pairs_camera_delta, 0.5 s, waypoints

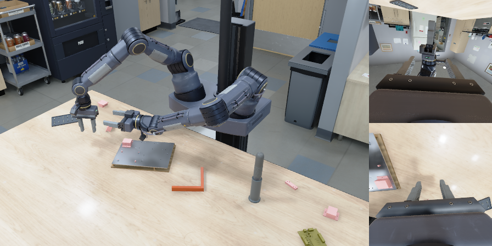R -454 29 1619, 1 84 54, -99 -7 12, 48. L -330 -24 1540, -96 -15 25, -29 52 -80, 80. Base. Camera 1007, -2 -84 -54

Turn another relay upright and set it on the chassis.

R: position x=+20 y=-26 z=+39 rotation rx=+0.5 ry=+20.4 rz=+13.0 grip=+11 | L: position x=+1 y=-1 z=+0 | base forward=+0 left=+0 turn_left=+0.0
